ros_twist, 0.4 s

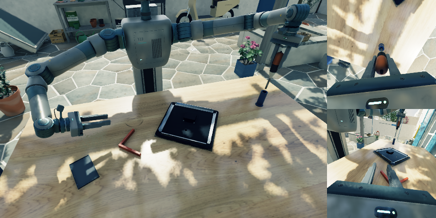R 531 -313 143, -24 93 -28, 97 25 0, 40. L 498 635 285, 0 0 -100, -87 -49 0, 36. Base. Camera 1224 -180 743, -74 17 -64, 25 97 -3

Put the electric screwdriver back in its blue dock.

right_twist: {linear: {x: 0.000, y: 0.000, z: 0.000}, angular: {x: 0.00, y: 0.00, z: 0.00}}
right_gripper: {position: 0.040}
left_twist: {linear: {x: 0.000, y: -0.001, z: -0.007}, angular: {x: 0.00, y: 0.00, z: 0.01}}
left_gripper: {position: 0.000}
cmd_vel: {linear: {x: 0.000, y: 0.000}, angular: {z: 0.000}}
